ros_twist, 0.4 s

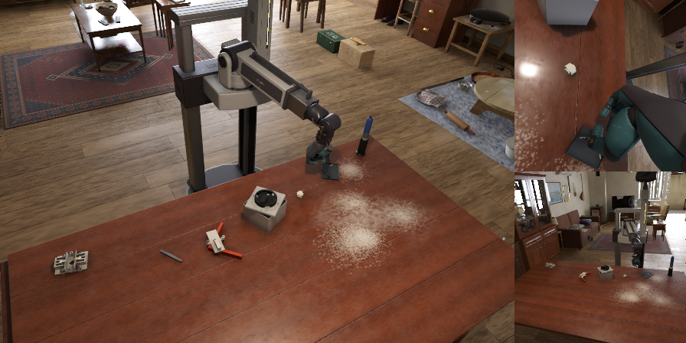R 558 154 864, 17 47 -87, -60 -65 -47, 3, tips 18 32 104, 18 64 105, 7 36 87, -9 31 78, -18 32 70. Base. Camera 1517 -726 1919, -65 38 -66, 48 88 3

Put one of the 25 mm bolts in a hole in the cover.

twist: {linear: {x: -0.033, y: 0.063, z: -0.045}, angular: {x: -0.48, y: -0.12, z: 0.50}}
gripper: {position: 0.003}
thumb: {thumb_x: 0.000, thumb_y: 0.000, thumb_z: 0.000}
index: {index_x: 0.000, index_y: 0.000, index_z: 0.000}
middle: {middle_x: 0.000, middle_y: 0.000, middle_z: 0.000}
ring: {ring_x: 0.000, ring_y: 0.000, ring_z: 0.000}
little: {little_x: 0.000, little_y: 0.000, little_z: 0.000}
cmd_vel: {linear: {x: 0.000, y: 0.000}, angular: {z: 0.000}}
